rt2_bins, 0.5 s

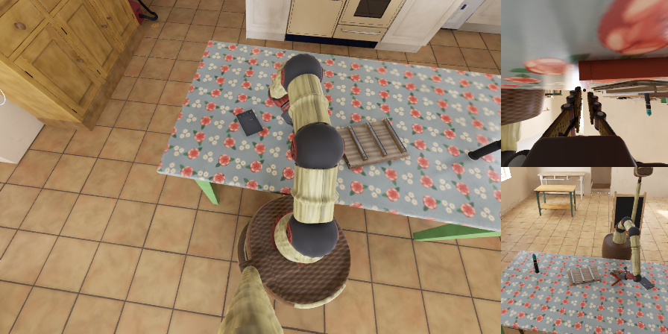R 435 -276 803, -85 -37 -38, 40 -92 0, 12. Base. Camera 37 170 1623, 38 -13 -92, -31 -95 0

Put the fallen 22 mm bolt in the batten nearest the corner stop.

0 128 128 127 122 143 129 232 128 128 128
